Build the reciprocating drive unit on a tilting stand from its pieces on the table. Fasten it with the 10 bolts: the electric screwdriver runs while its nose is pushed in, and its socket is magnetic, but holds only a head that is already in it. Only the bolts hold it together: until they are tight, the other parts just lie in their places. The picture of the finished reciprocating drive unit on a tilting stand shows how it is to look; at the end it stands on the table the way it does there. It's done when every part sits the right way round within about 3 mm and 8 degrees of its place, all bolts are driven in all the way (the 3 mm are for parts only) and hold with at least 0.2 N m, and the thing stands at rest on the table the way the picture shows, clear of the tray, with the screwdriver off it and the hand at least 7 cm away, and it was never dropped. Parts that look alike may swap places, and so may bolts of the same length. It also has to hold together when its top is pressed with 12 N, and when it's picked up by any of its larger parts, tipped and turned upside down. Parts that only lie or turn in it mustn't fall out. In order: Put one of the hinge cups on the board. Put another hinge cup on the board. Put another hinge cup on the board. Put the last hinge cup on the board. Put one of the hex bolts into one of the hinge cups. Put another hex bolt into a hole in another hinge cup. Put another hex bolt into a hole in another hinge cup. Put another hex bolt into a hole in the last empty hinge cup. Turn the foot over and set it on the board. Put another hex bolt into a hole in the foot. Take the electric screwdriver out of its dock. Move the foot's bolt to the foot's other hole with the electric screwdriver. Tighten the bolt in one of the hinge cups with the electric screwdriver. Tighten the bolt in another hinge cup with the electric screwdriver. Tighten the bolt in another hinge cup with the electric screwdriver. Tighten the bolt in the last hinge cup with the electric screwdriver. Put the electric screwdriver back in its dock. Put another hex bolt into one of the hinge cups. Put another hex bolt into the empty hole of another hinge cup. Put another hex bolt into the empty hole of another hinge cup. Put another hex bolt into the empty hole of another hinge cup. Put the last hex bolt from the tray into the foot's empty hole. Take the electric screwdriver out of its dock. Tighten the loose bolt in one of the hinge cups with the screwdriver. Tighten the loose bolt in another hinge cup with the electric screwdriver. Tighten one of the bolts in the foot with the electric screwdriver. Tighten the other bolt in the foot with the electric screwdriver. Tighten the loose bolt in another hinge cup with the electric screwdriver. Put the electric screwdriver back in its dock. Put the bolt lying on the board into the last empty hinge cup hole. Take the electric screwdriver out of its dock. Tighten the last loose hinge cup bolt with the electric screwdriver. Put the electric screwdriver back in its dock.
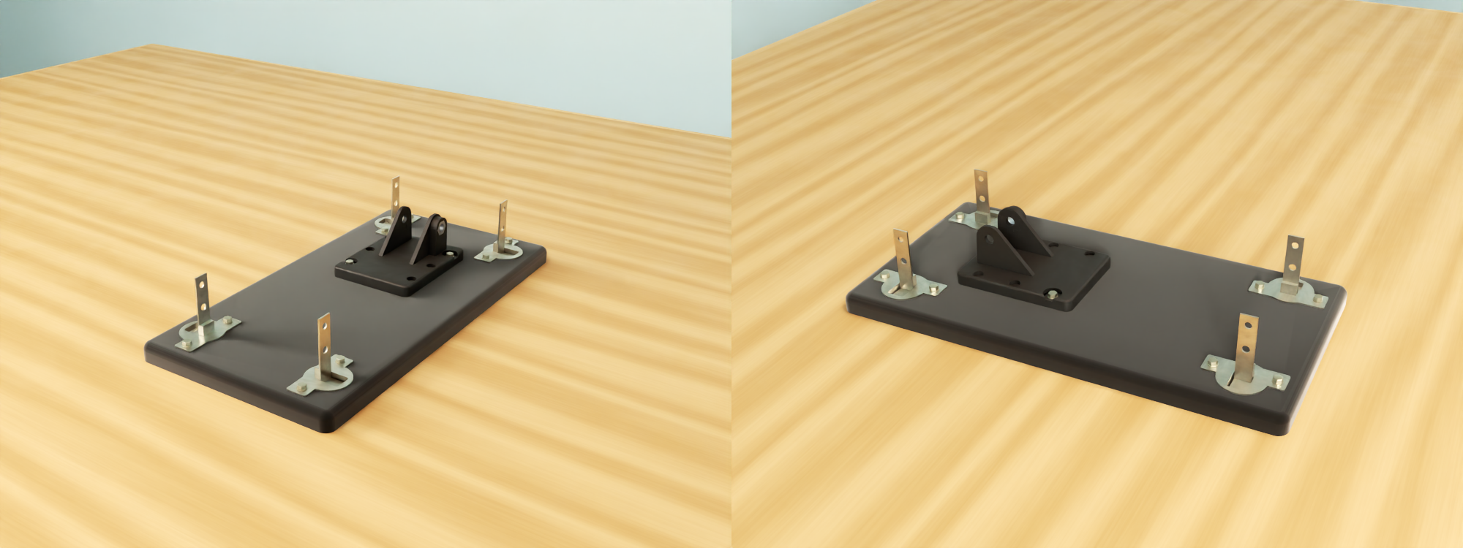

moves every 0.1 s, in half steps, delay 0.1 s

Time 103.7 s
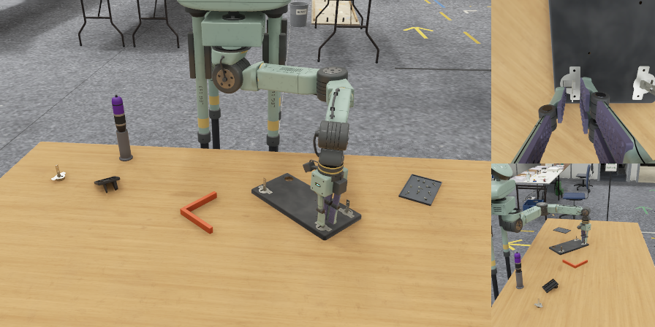C531 R555686494499600500578500562018e569625583

R496470499
R496454501e498470500
R486446505500500500540
R468452513500500500540
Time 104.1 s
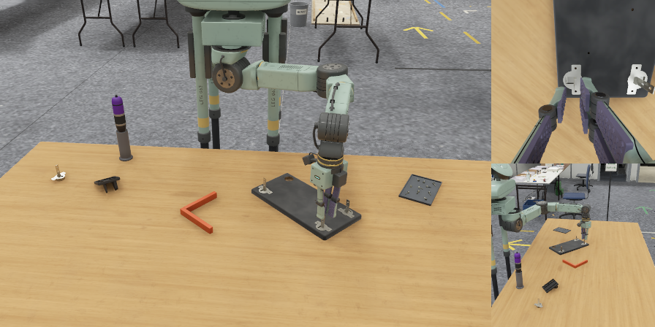C531 R553677494499600500578500562022e569620583

R441462523500500500540
R421466530500500500533e501476511
R403470536
R395478540
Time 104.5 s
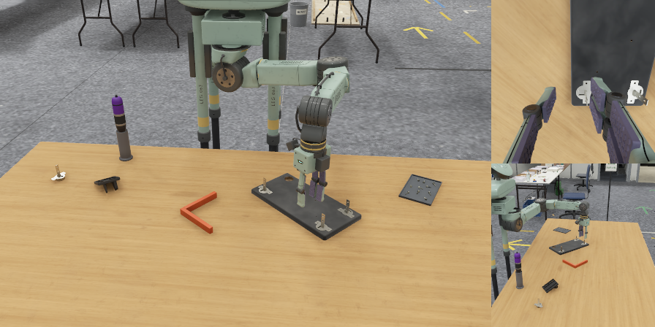C531 R536670501500600500578500562058e569616585

R390480539e492482492
R390476535
R391472533
R397472534e481476477
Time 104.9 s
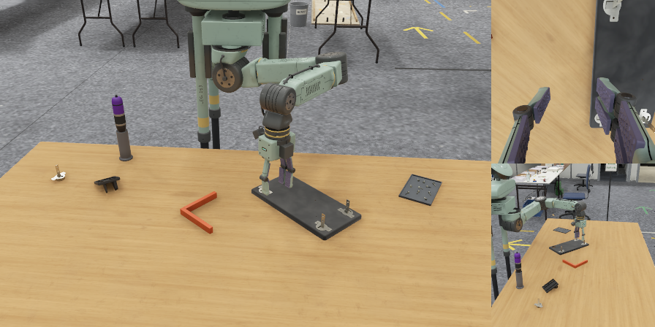C531 R516666507500600500578500562059e567612582

R399476535
R399480533
R397490532e470482464
R392496535
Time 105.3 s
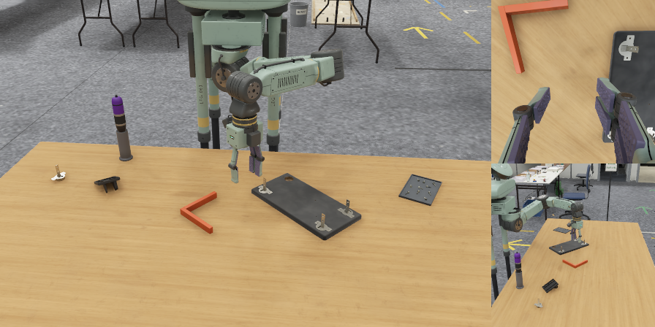C531 R495662515500600500578500562059e562608576

R394500538
R391502539e456486452
R392504537
R394502538
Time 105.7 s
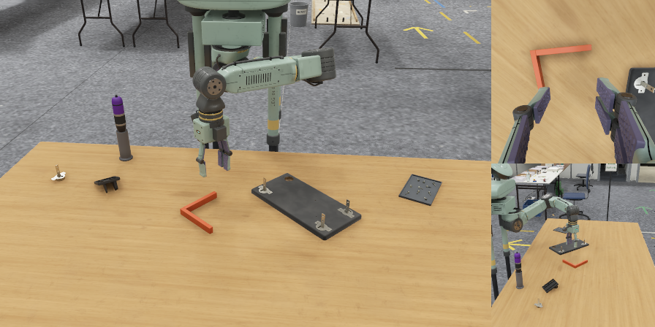C531 R474662523500600500578500562060e553604567

R393500542e440484450
R395500542
R399498541
R396498538e423484454
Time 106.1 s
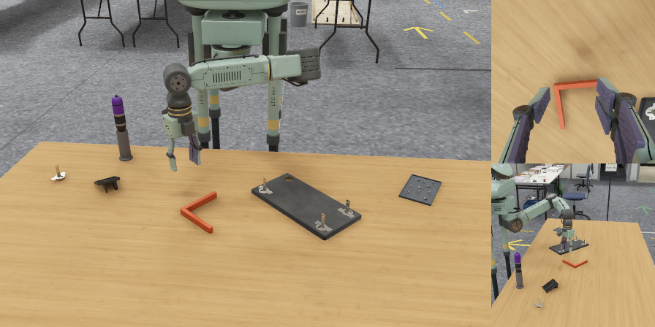C531 R452662531500600500578500562060e539601556

R392498537e415498450
R392500537e410520447
R392500537
R394502536
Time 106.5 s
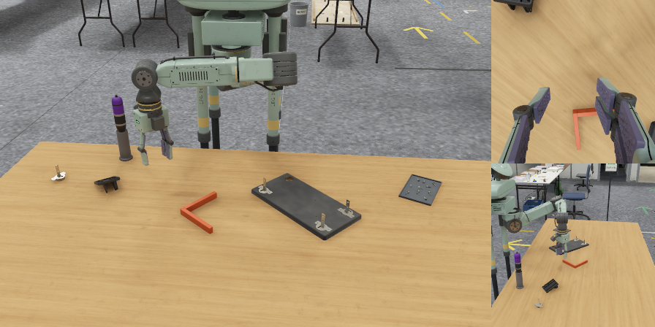C531 R430662539500600501578500562059e520603546

R397502534
R397500534
R397500534e397492485
R392502537
